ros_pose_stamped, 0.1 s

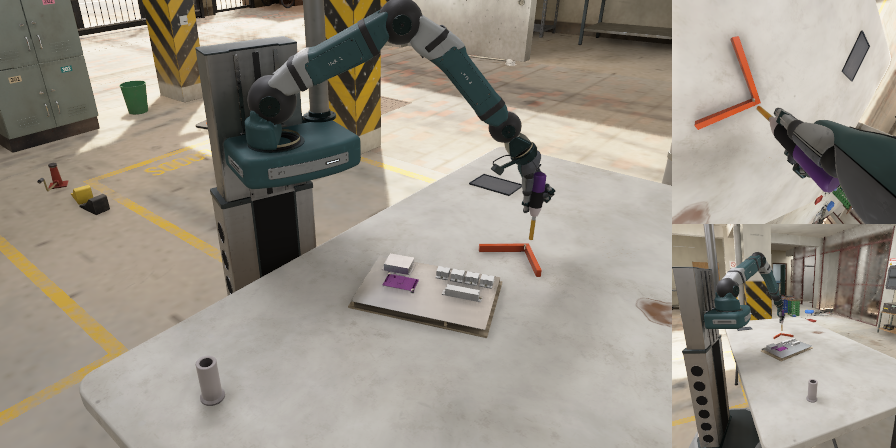R 407 599 165, 80 30 -52, -60 51 -62, 0, tips 72 92 78, 22 52 87, 5 44 73. Base. Camera 1314 -433 815, -80 37 -48, 44 90 -4
pose: {position: {x: 0.4069, y: 0.5988, z: 0.1647}, orientation: {x: -0.485, y: 0.726, z: -0.112, w: 0.475}}
gripper: {position: 0.0000}
thumb: {thumb_x: 0.0715, thumb_y: 0.0922, thumb_z: 0.0785}
index: {index_x: 0.0220, index_y: 0.0524, index_z: 0.0865}
middle: {middle_x: 0.0047, middle_y: 0.0436, middle_z: 0.0731}
base: {forward: 0.0000, left: 0.0000, turn_left: 0.000}

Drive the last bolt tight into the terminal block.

pose: {position: {x: 0.4122, y: 0.5906, z: 0.1592}, orientation: {x: -0.484, y: 0.729, z: -0.115, w: 0.471}}
thumb: {thumb_x: 0.0638, thumb_y: 0.0959, thumb_z: 0.0797}
index: {index_x: 0.0221, index_y: 0.0504, index_z: 0.0818}
middle: {middle_x: 0.0049, middle_y: 0.0451, middle_z: 0.0680}
base: {forward: 0.0001, left: 0.0000, turn_left: 0.001}
